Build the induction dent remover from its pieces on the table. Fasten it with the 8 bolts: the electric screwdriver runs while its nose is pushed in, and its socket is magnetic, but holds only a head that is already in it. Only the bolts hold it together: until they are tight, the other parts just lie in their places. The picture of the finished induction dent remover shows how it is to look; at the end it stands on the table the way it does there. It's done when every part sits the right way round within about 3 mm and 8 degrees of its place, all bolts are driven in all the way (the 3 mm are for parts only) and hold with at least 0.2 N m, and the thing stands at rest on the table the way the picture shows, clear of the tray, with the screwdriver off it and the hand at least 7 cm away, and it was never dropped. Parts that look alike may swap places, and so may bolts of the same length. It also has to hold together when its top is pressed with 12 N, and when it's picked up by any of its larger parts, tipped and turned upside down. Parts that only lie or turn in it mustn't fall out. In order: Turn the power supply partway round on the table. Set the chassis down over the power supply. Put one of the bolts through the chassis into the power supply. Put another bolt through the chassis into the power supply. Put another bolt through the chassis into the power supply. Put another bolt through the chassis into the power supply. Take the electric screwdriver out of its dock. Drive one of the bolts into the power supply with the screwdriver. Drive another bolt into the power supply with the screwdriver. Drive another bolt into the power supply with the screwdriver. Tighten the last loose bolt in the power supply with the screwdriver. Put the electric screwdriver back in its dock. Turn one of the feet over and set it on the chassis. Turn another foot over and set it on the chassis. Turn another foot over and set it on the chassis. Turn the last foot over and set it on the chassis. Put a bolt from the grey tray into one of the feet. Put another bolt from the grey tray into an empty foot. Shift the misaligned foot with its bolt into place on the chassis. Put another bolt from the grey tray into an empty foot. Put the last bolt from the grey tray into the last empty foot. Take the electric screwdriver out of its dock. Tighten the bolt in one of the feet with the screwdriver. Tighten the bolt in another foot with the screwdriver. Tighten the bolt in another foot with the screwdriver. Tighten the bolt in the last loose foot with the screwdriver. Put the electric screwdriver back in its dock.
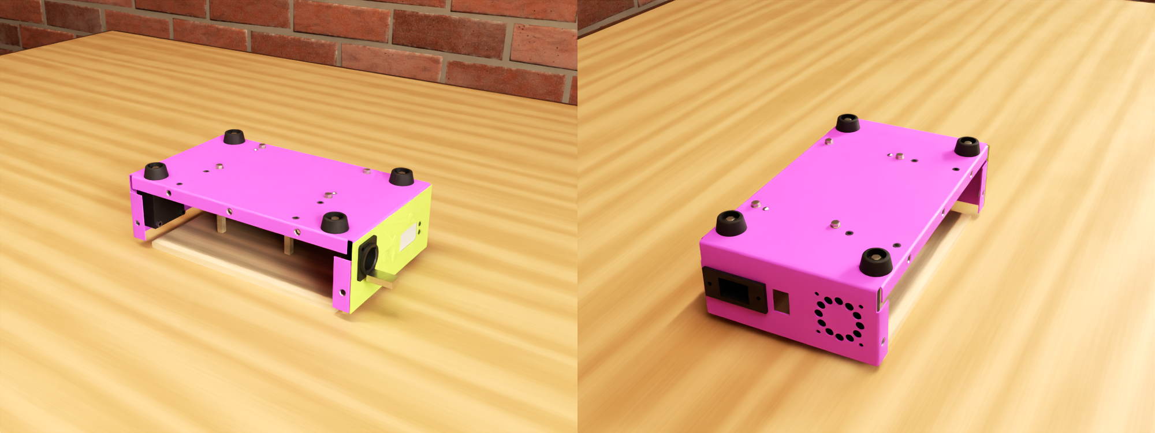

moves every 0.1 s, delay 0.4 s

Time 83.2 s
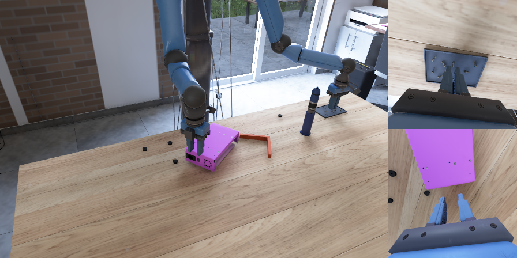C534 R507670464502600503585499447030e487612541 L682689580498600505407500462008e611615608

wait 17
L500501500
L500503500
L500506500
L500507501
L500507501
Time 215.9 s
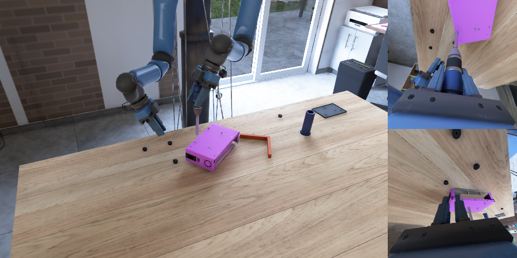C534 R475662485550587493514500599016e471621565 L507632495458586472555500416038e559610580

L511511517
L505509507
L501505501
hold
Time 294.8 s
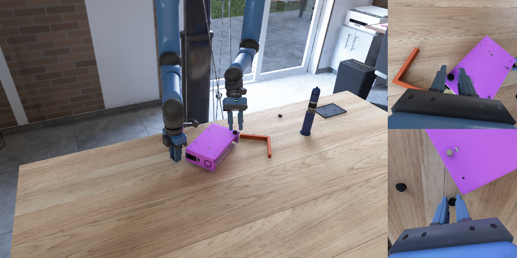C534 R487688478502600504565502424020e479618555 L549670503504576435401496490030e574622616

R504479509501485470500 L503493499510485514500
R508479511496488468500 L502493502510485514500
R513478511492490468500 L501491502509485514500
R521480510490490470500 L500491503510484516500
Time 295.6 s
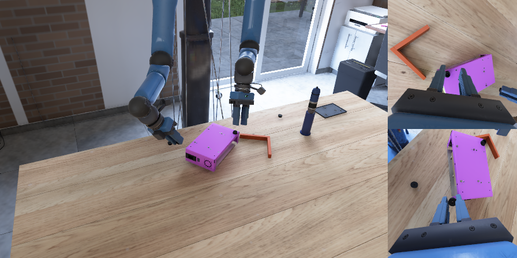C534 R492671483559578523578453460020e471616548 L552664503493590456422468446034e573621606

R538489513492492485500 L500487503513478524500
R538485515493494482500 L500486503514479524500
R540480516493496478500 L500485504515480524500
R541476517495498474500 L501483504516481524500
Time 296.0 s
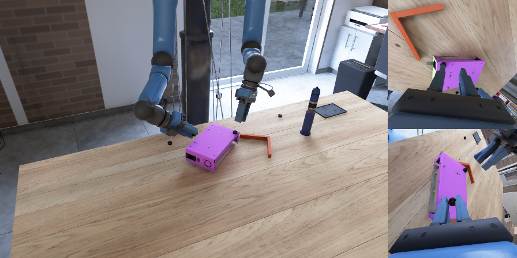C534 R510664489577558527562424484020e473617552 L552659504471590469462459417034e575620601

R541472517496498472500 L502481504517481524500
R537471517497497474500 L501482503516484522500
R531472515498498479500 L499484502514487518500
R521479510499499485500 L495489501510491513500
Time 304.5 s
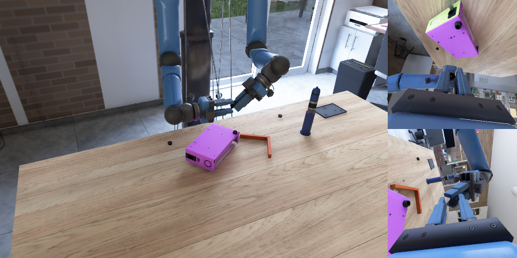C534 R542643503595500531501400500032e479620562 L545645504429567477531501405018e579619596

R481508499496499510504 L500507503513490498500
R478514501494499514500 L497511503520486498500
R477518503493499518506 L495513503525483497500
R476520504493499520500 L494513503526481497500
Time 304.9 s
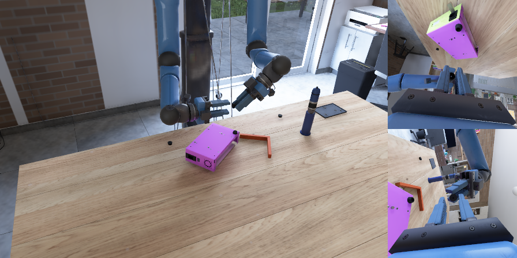C534 R537644502595505530505400502032e477620561 L547646505430568478536506407018e579619596

R475520504492499520500 L494513505526480496500
R474519504492500520500 L493512505527479496500
R474518505493500521500 L493512505527479496500
R474517504493499521500 L493512505526479495500
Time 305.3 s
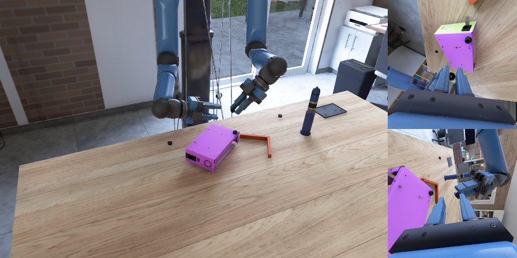C534 R528650502591528530526404511038e476621563 L545650506436576486555531422018e578618593

R475517503493499520500 L493511506526479495500
R474517502493499520500 L492510506526479495500
R473516503493499521500 L492509506525479494500
R473515503493499521500 L492509506525479493500
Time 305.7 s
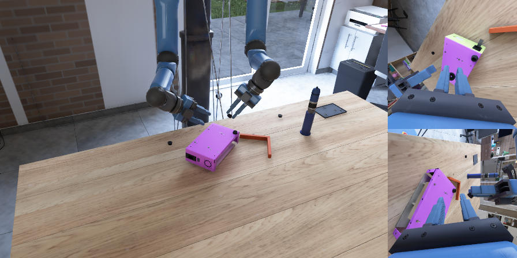C534 R516658504577558525554419522038e476622569 L542656508443582499576552462018e576616588

R472514503493499520500 L492509507525478493500
R472514503493500520500 L492509507525478493500
R471514504494500521500 L492508507525478493500
R470513503494499521500 L491508507525478493500
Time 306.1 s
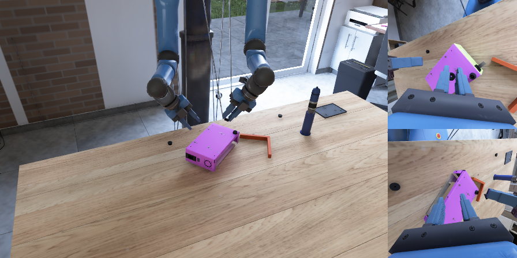C534 R504666505555582518576443531038e476622574 L538661510448584514585551510018e574613582

R470512503494499520500 L491507506524479493500
R474512502494499517500 L492507505520482493500
R480512502495499514500 L493508504516485494500
R487512502497499509500 L496508504511490497500
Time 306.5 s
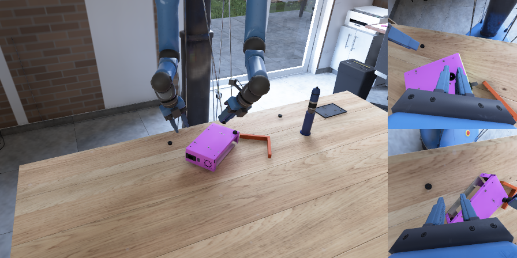C534 R489673506522597507590476537038e476623582 L533665513448580531576525560018e572608574

R493512502499500505500 L499507502506495498500
R497509501 L500506501502498499500
R500506500 L500504500
hold
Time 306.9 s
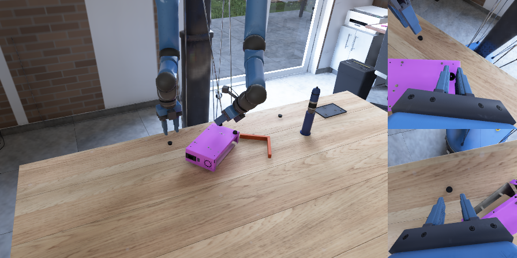C534 R481678507503600500592497539038e476623586 L530669515447575539562503579018e571605570

hold
hold
hold
hold
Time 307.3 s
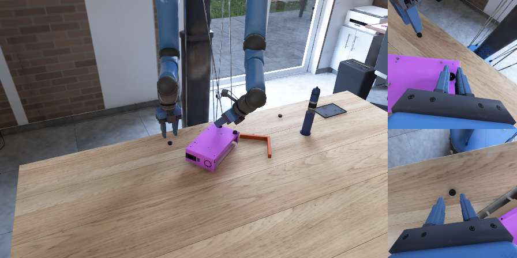C534 R479682507500600500592500539038e476623587 L530671515446574540559500580018e570604568

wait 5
L497500502
L492502507
L487503511
L483502514
L485501512
L492503507
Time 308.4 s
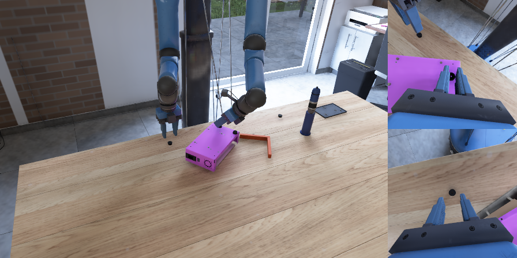C534 R480681507500600500592500539038e476623587 L530671516446574540560500580018e570604568

L497503502
L499504500
L500503500
hold
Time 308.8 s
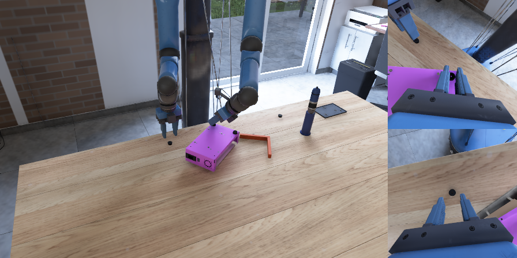C534 R479681507500600500592500539038e476623587 L523672521446575540560500580018e568608574

L501501500500500500515
L501501500500500500512
hold
hold
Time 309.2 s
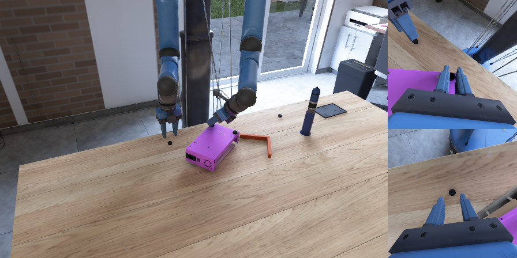C534 R480681507500600500592500539038e476623587 L523673521446574540560500580018e568608573

hold
hold
hold
hold
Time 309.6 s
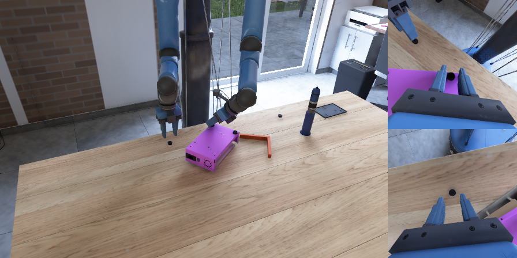C534 R479681507500600500592500539038e476623587 L523674521446574540560500580030e568608573

hold
hold
hold
hold
hold
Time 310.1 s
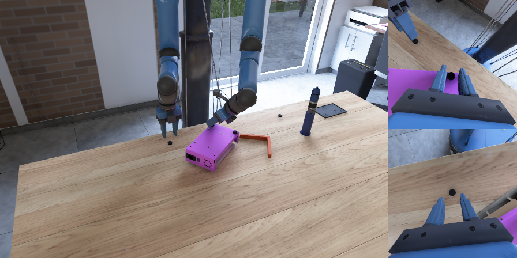C534 R480681507500600500592500539038e476623587 L523674521446574540560500580030e568608573

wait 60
R500503500
R500510501
R500517501
R501522501
R502521501
R501514501
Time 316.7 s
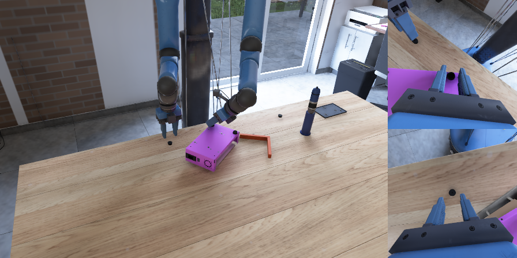C534 R480682507500600500592500539038e476623587 L523674521446574540560500580030e568608573

R500507501
hold
hold
R500500500500500500462
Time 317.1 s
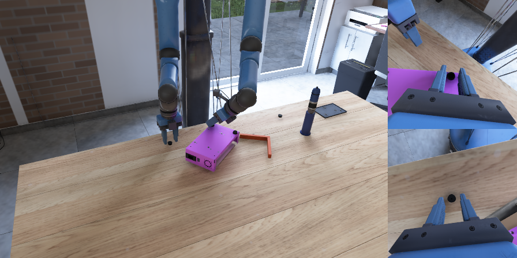C534 R480691507500600500592500539038e476623587 L523674521446574540560500580030e568608573

hold
hold
hold
hold
hold
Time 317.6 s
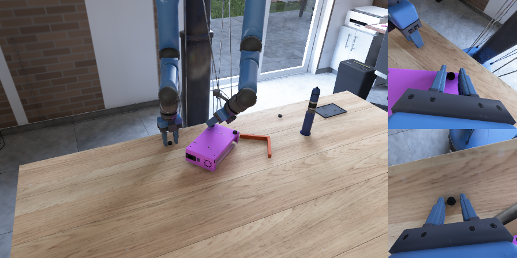C534 R480693508500600500592500539038e476623587 L523674521446574540560500580030e568608573

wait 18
R500498500 L500498500
R500496500 L500497500
R499493500 L500494500
R499490500 L500491499498501500500
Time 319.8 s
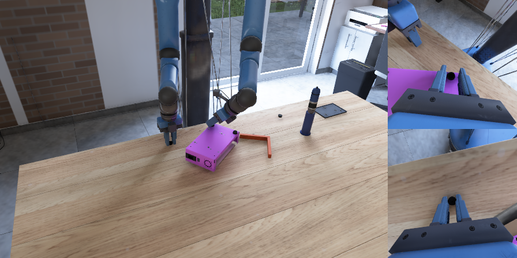C534 R480693508500600500592500539019e476623587 L523674521446574540560500580030e568608573

R500490499 L500490495493505500500
R501492498500501499500 L499490491488509500500
R502494496500502499500 L497491486482513500500
R502496495499503498500 L495492481476518501505
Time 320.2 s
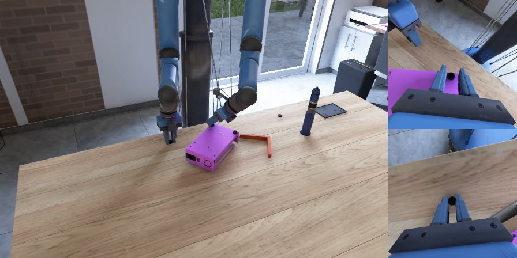C534 R480691507500600500592500539019e476623587 L523672521446574540560501580030e568608574

R503497495499503498500 L494493479474521502500
R504496494499504498500 L495493481475523502504
R506494493499505496500 L496494483477525504500
R507493493499505493500 L496495486480527506500
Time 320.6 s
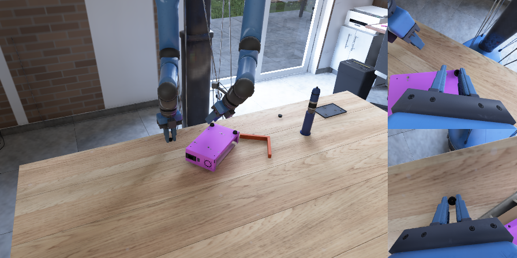C534 R480687506501600500593499537019e476623586 L522667516452583530572517567030e567609576

R510494492499506488500 L496496489483528507500
R514494491498507482500 L496497491486528509500
R518494491497507476500 L495496492489527509500
R520493492496506470500 L495494493491525508500
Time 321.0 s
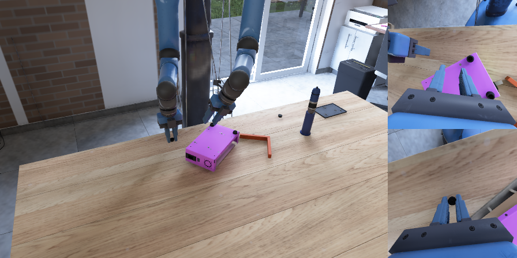C534 R483685503508600498595493529019e476623584 L520664507456589514589541519035e565609576

R520491493494506467500 L497494494491523507500
R518488495492507467500 L497495496491522507500
R516486497492509469500 L498496497490522508500
R513484498493511470500 L499496496488523510500
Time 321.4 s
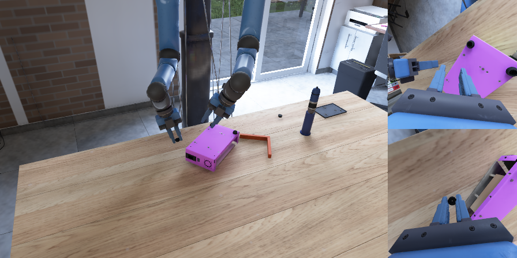C534 R490682499543590492589460520019e476623583 L518663504452586517582551474034e564605571

R511483499495511472500 L499498496485523512500
R509484499497510475500 L497498495482524514500
R507485499501507479500 L496499495480524514500
R506485499504503481500 L496499494479522515500
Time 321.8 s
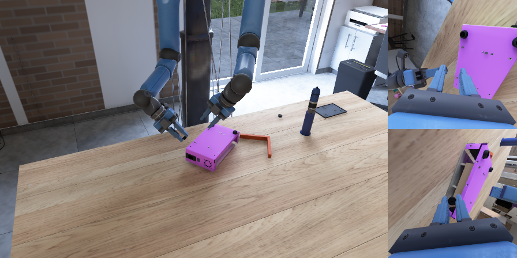C534 R497676498577558475563424516019e477623585 L517661502448583522560553440034e564602566

R507482501506499481500 L496499495478522515500
R507479503507496481500 L495498495477522514500
R506478504506495482500 L494498497479520513500
R505478504504494483500 L494498500481517511500
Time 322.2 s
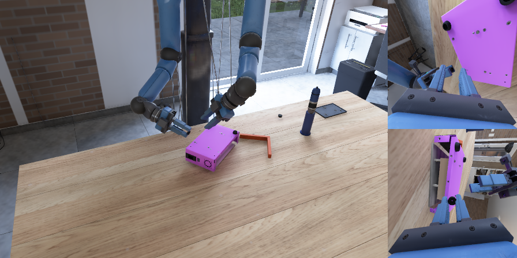C534 R500670497588533467538408510019e478623586 L516660500440577519526542413034e566602566

R504483504503494488500 L492498501486512508500
R502490503502496493500 L490499502493507505500
R501495502501498496500 L490499503497504503500
L493500502
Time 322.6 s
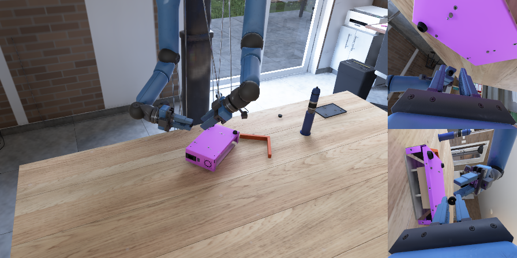C534 R503661499596509474510401502019e476623582 L514660498430570516490512401034e567602566

L496500501
hold
hold
hold
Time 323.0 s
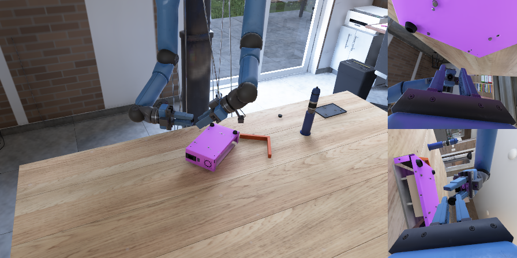C534 R504657499598500479500400500019e475623579 L510660499427567516479501402034e566602566

hold
L499499500
L496499501
L493500502
L491500503
L492499503
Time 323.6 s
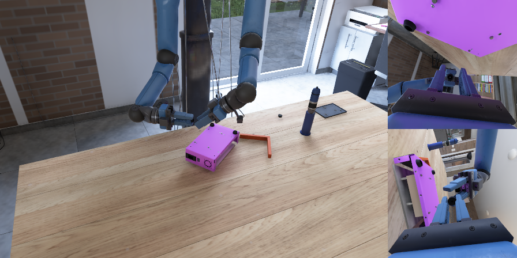C534 R504657499598500479500400500019e475623579 L509660499427567516480501402034e566602566

hold
L499500501
L500500500500500500466
hold
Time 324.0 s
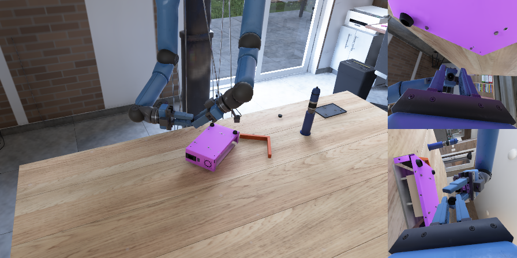C534 R504657499598500479500400500019e475623579 L506660500427567516480501402034e565602566

hold
hold
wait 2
R500500501
hold
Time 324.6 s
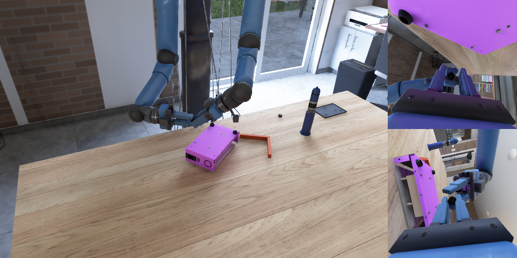C534 R504657499598500479500400500019e475623579 L506660500427567516480501402029e564602567

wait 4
R500500501500500500514
R500500501500500500512
hold
hold
hold
R500499500
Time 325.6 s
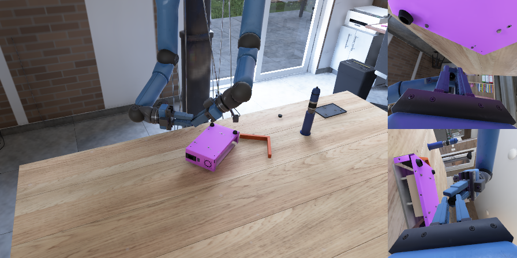C534 R504657499598500478500400500019e475623579 L506660500427567516479501402018e564602567

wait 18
R499500500
R497500501 L501500500
R494500502 L503500500499500500500
R491499503 L506500499
R490499503 L506502496496500499500
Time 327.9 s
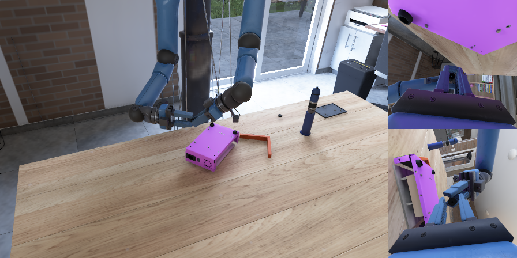C534 R504657500598500479500400500031e475623579 L506660500427567516480501402018e564602567

R491500503 L505504492489501498500
R493500502 L504507487481501497500
R495500502 L502508482475501495500
R497500501 L501508480471502493500
